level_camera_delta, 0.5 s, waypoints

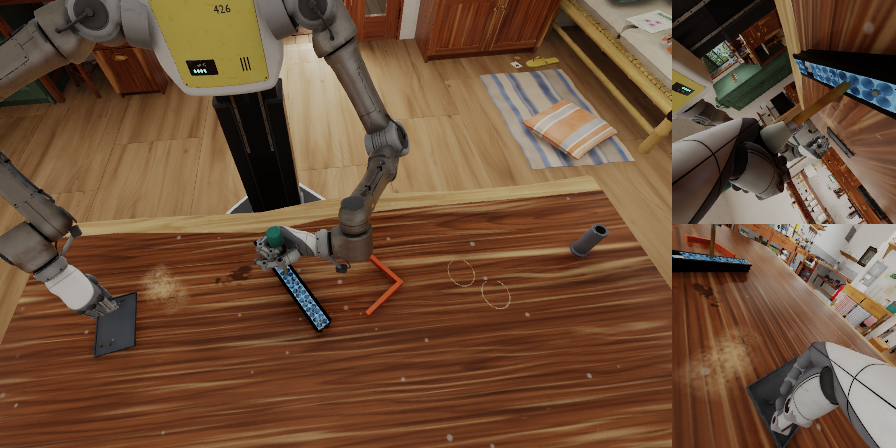R -596 834 335, 1 99 11, 69 7 -72, 0, tips 18 40 122, 19 62 124, 7 47 80, -11 43 72. L -197 697 359, -77 5 -64, 63 -3 -77, 0, tips 22 -64 116, 22 -41 73, 6 -40 73, -10 -37 66. Base. Camera 869, -2 83 56, 100 2 0

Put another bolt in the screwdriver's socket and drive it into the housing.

R500500500i500500500m500500500r500500500 L501503500499500501500t501493495i500493489m500490491r500492493 B500500500
